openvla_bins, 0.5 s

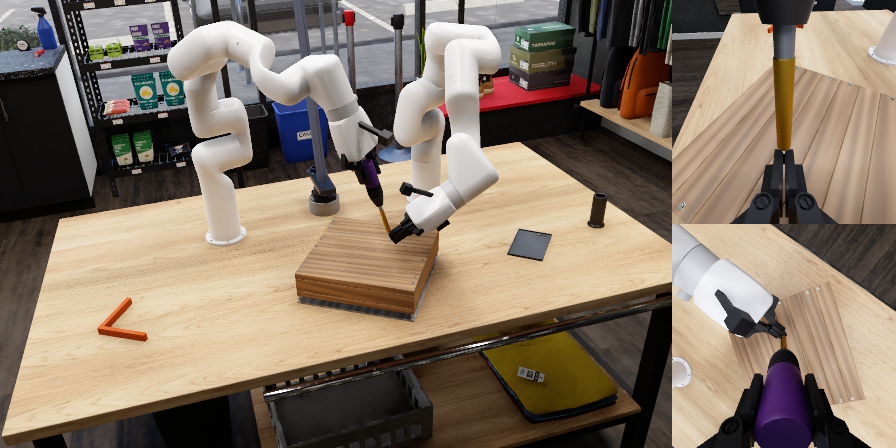R 74 -127 1459, 38 81 44, -58 58 -57, 36. L 160 23 1558, -80 58 16, -17 -47 86, 2. Camera 946, -6 -87 -49

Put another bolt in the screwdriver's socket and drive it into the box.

128 128 128 128 128 128 0 128 127 127 128 128 128 0
